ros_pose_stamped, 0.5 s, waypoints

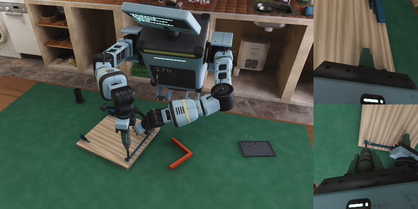R 647 -75 163, 0 -4 -100, -98 -17 0, 35. L 460 -99 29, -34 -58 -74, -86 50 0, 0. Base. Camera 1317 261 889, -76 -23 -60, -27 96 -1
right_pose: {position: {x: 0.6474, y: -0.0748, z: 0.1634}, orientation: {x: 0.766, y: -0.642, z: 0.013, w: 0.012}}
right_gripper: {position: 0.0350}
left_pose: {position: {x: 0.4601, y: -0.0988, z: 0.0295}, orientation: {x: 0.465, y: -0.810, z: 0.179, w: 0.310}}
left_gripper: {position: 0.0000}
base: {forward: 0.0000, left: 0.0000, turn_left: 0.000}

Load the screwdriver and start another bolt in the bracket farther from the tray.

right_pose: {position: {x: 0.6469, y: -0.0760, z: 0.1603}, orientation: {x: 0.766, y: -0.642, z: 0.013, w: 0.012}}
right_gripper: {position: 0.0252}
left_pose: {position: {x: 0.4601, y: -0.0988, z: 0.0266}, orientation: {x: 0.466, y: -0.810, z: 0.178, w: 0.308}}
